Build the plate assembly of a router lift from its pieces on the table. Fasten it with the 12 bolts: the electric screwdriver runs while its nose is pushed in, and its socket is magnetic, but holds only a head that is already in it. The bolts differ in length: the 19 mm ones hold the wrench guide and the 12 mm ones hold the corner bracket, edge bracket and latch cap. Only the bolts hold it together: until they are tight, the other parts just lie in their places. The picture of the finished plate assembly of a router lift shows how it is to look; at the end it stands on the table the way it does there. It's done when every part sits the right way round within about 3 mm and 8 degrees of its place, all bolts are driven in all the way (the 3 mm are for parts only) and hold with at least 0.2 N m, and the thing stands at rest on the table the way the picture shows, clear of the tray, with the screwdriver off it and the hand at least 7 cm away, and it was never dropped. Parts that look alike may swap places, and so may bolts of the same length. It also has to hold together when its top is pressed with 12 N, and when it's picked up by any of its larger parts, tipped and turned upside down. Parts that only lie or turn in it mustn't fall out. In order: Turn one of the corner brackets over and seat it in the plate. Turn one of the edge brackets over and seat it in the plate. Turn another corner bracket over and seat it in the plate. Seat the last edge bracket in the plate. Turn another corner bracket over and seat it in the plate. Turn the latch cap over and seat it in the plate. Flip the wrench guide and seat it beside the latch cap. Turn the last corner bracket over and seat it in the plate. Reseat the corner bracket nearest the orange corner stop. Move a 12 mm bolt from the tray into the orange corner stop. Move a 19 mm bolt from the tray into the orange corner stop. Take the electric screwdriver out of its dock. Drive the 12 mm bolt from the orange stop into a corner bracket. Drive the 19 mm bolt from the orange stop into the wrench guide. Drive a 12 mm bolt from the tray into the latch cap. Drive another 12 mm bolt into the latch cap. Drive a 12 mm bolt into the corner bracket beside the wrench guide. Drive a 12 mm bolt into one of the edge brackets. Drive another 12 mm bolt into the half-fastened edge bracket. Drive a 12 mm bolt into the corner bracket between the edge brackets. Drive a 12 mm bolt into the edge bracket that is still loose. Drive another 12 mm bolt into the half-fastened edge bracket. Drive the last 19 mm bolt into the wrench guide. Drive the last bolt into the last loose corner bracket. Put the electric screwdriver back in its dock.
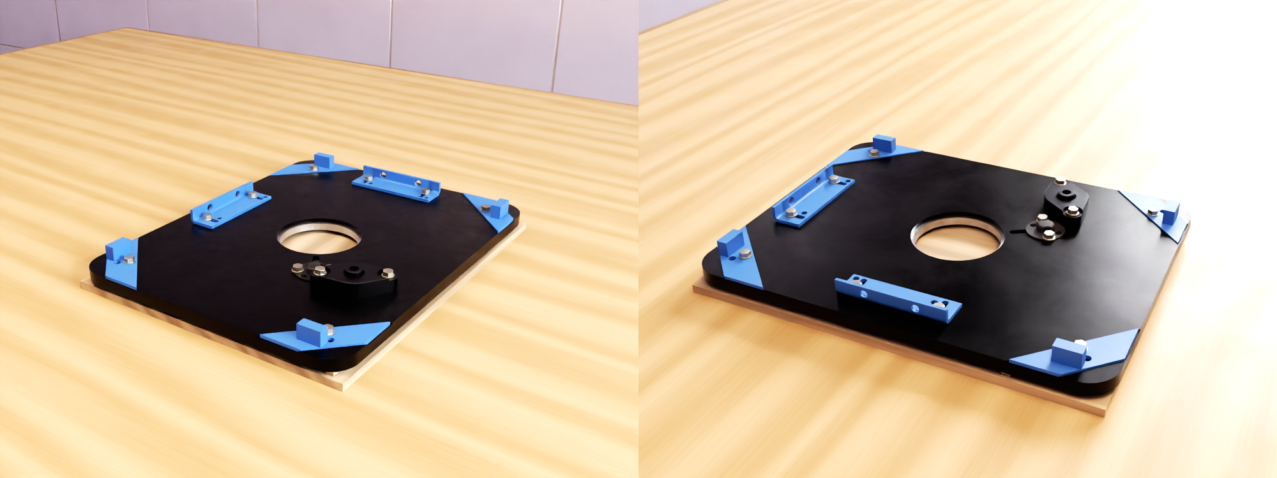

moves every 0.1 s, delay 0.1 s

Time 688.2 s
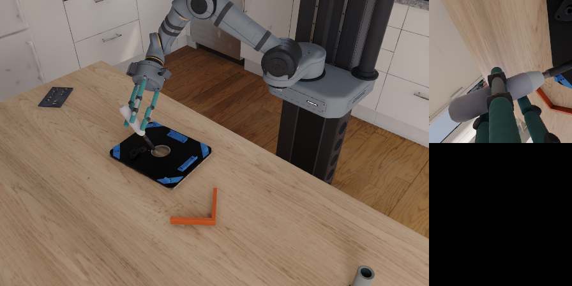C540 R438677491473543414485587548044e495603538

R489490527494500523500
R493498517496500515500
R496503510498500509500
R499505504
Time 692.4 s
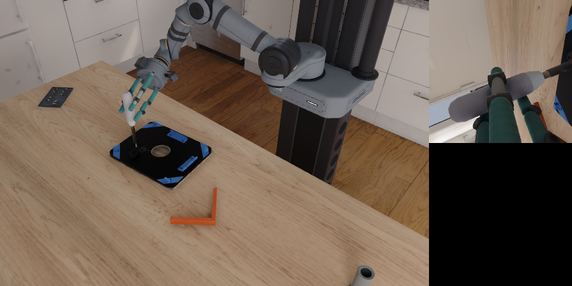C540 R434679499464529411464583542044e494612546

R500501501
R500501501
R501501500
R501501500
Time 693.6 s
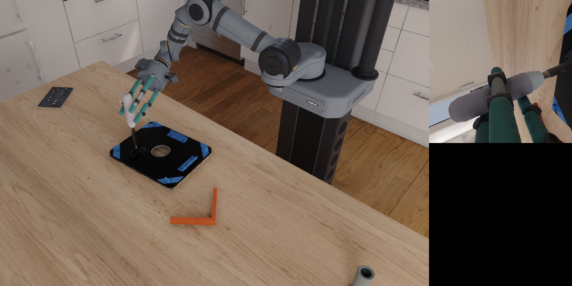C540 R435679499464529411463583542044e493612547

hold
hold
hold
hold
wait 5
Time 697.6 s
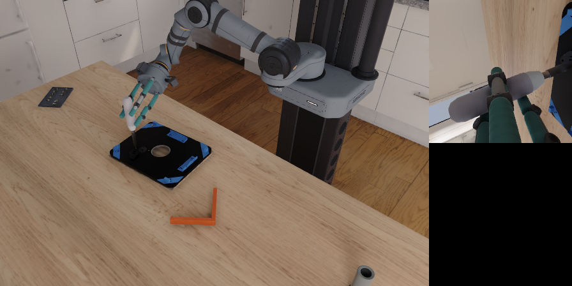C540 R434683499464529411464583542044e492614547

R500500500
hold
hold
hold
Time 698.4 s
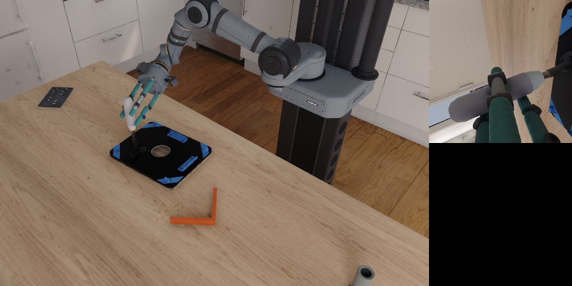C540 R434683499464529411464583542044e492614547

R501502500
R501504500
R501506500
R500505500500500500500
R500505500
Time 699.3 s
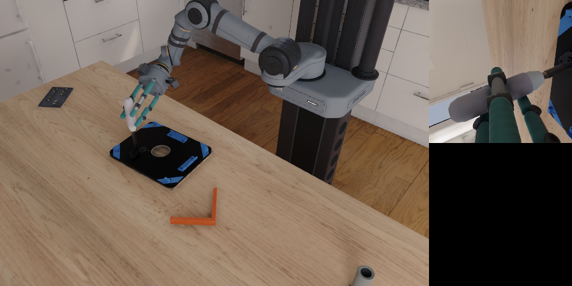C540 R435684500463528411463583542044e492616547

R500506499
hold
R500506499
hold
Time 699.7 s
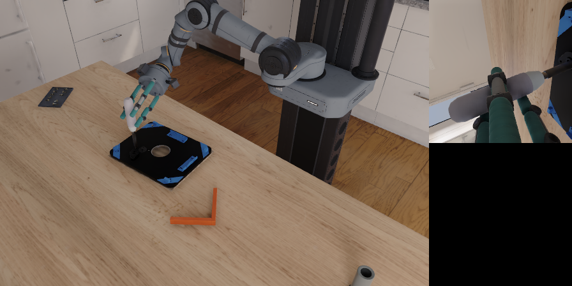C540 R435684500463528411463583542044e492616547

R500507499
hold
hold
hold
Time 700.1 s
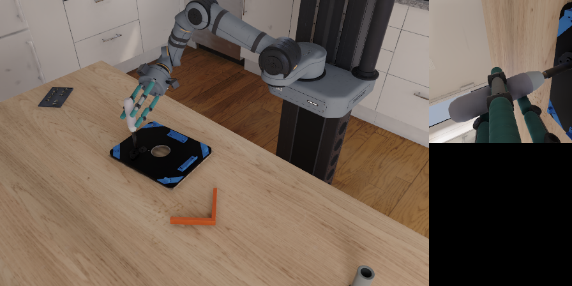C540 R435684500463528411463583541044e492616548

hold
hold
hold
R500506499
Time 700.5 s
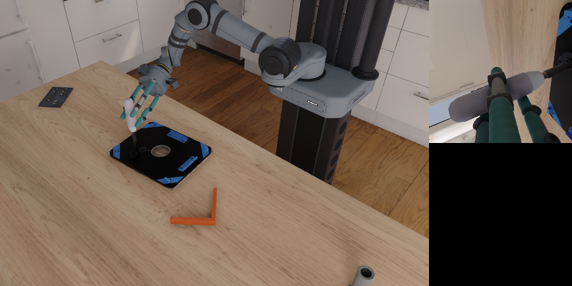C540 R435684500463528411463583542044e492616548

R500507499
hold
hold
hold
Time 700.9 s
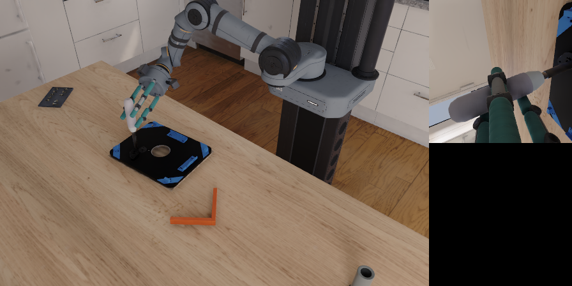C540 R435684500463528411463583541044e492617548

hold
R500507499
hold
hold
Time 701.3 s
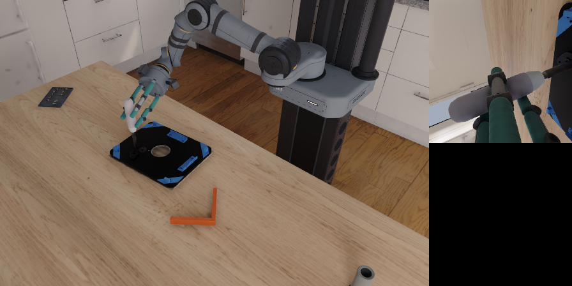C540 R435685500463528411463583541044e492617548

hold
hold
R500507499
hold
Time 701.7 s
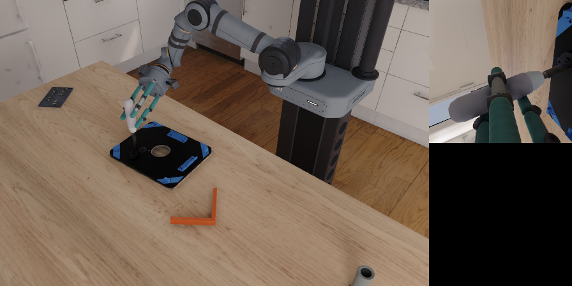C540 R435685500463528411463583541044e492617548

hold
hold
hold
R500507499
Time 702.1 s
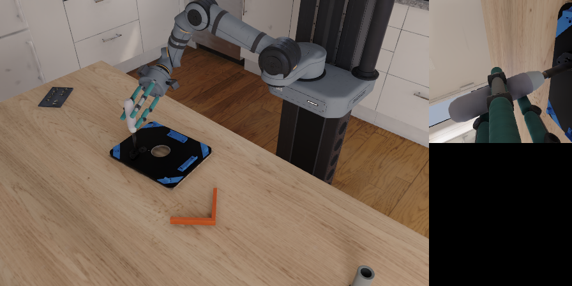C540 R435685500463528411463583541044e492617548

hold
hold
hold
hold
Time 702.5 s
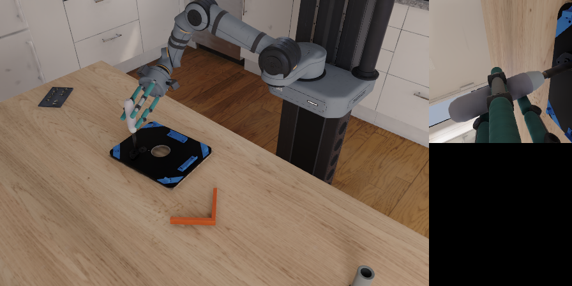C540 R435685500463528411463583541044e492617548

R500507499
hold
hold
hold
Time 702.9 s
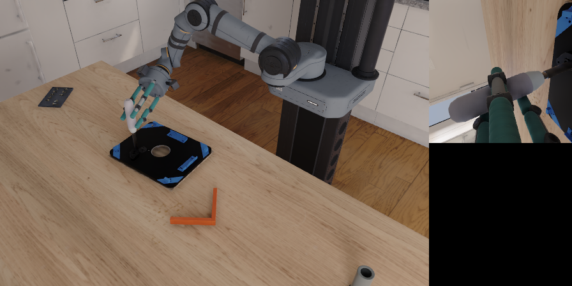C540 R435685500463528411463583541044e491617548

hold
hold
hold
hold
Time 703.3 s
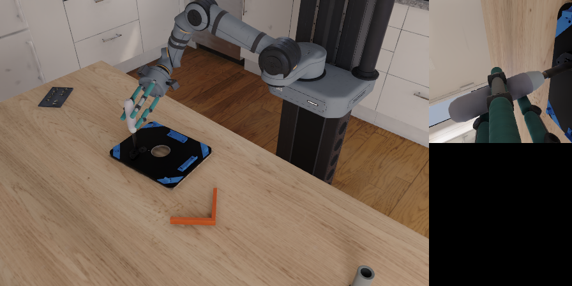C540 R435685500463528411463583541044e492617548

hold
hold
hold
hold
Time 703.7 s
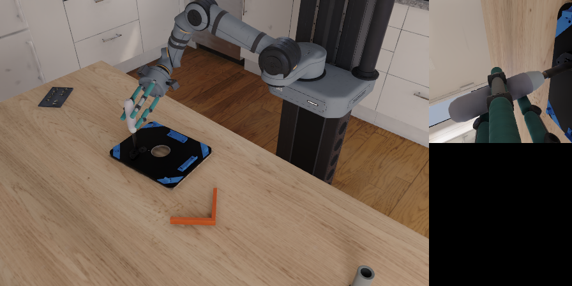C540 R435685500463528411463583541044e492617548

hold
hold
hold
hold
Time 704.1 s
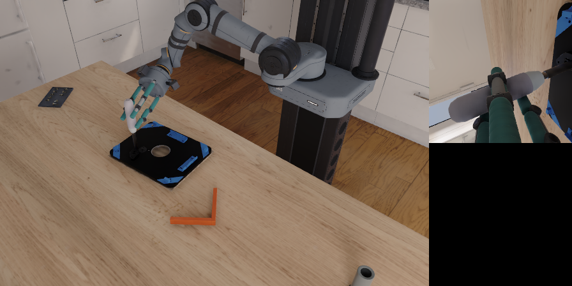C540 R435685500463528411463583541044e492617548

hold
hold
hold
hold
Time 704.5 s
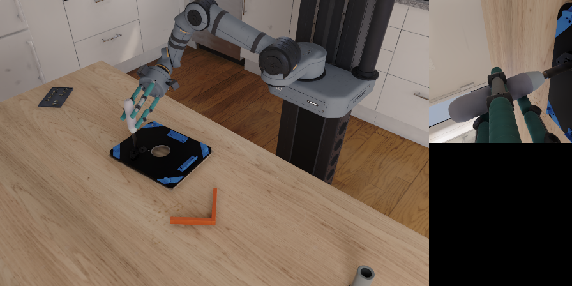C540 R435685500463528411463583541044e492617548

hold
hold
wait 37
R500505499
R500503499
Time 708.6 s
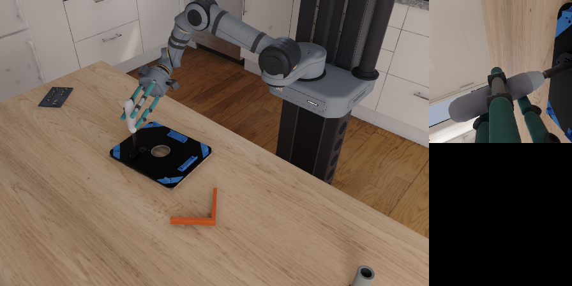C540 R435685500463528411463583541044e492617548

R500498499
R500494500502499501500
R500492503505498502500
R500490508510496505500
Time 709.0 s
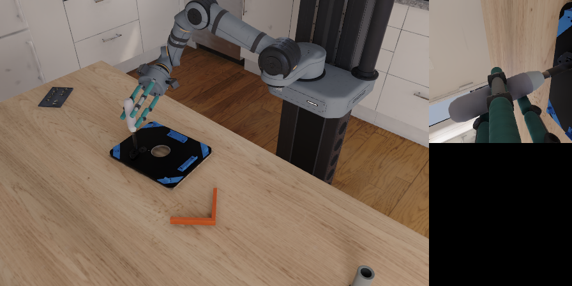C540 R435684499465529411462582542044e492615547

R500495516517493509500
R502503517522489511500
R501511519526485513500
R502514520528481513500
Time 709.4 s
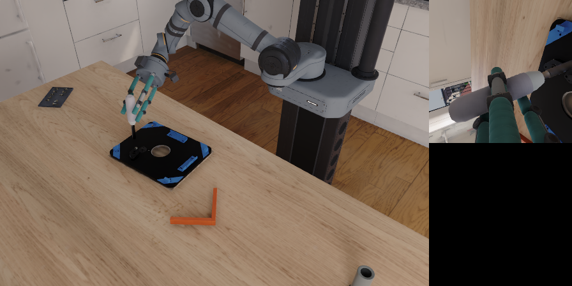C540 R435683506470549418446563556044e495607545

R502515523529479513500
R502516523529477513500
R502516523528475512500
R502516524528473510500
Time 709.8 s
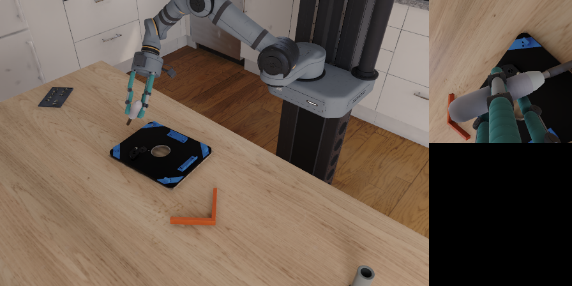C540 R436690515483576437419525553044e494603540

R502516525527472508500
R502516524526470506500
R502515524525469505500
R502515525525468503500
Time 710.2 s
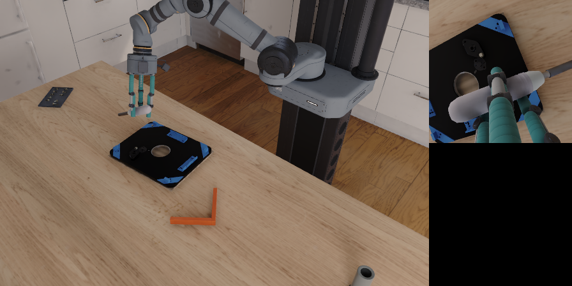C540 R437697526495594467401501517044e491602533

R503514525525468501500
R502514525524468499500
R502512522521471497500
R502510519518475496500
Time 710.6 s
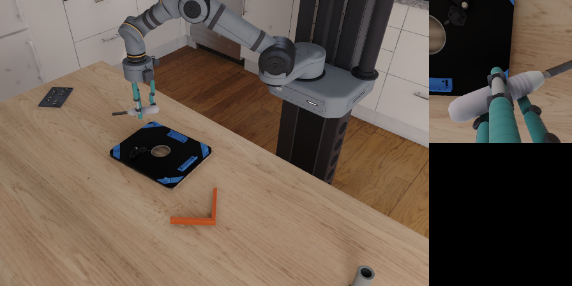C540 R437703536502600501405502470044e487604525

R502507514514481497500
R502505509509488498500
R501502504
R500500501501499499500
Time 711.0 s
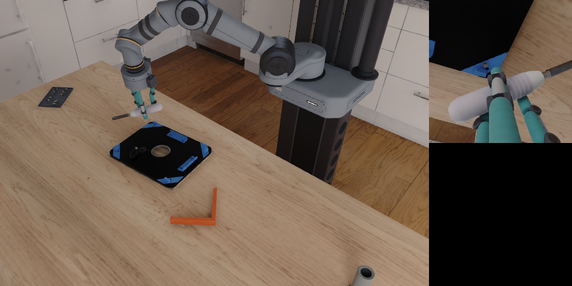C540 R438706542504598520415513450044e486605522

hold
R501499500500500500500
hold
hold
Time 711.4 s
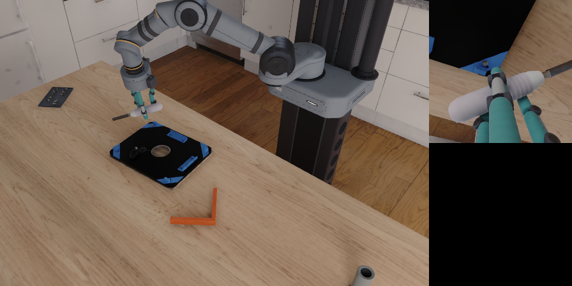C540 R438706542504598520415514449044e486606522

hold
hold
B500496500
B500487500
B500477500
